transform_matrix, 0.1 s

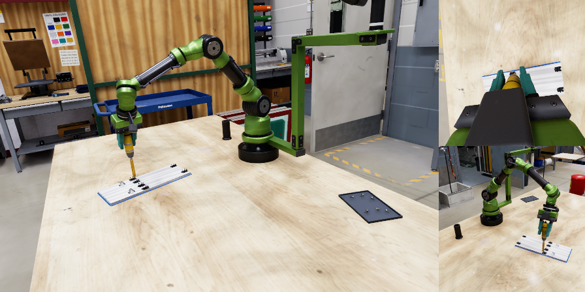R 509 -74 148, 9 -42 -90, -97 -22 0, 34. Camera 621 1013 473, -38 -86 -33, -90 43 -8
matrix: 0.201 -0.975 0.094 0.509 -0.882 -0.222 -0.416 -0.074 0.427 0.001 -0.904 0.148; gripper: 0.034

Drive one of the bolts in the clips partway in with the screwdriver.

matrix: 0.201 -0.975 0.093 0.509 -0.882 -0.221 -0.416 -0.074 0.426 0.002 -0.905 0.147; gripper: 0.000
